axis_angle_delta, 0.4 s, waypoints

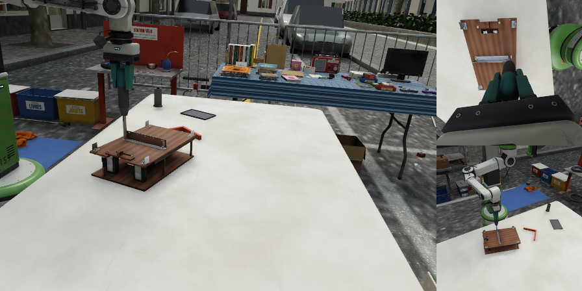R 643 -288 1022, 1 0 -100, -99 14 -1, 32. Base. Camera 1051 -1332 1266, -9 93 -36, 99 13 7

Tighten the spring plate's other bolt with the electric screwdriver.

position: -0.1 0.1 0.3; rotation: 0.17 -0.33 -0.93 0.1; gripper: 0.0
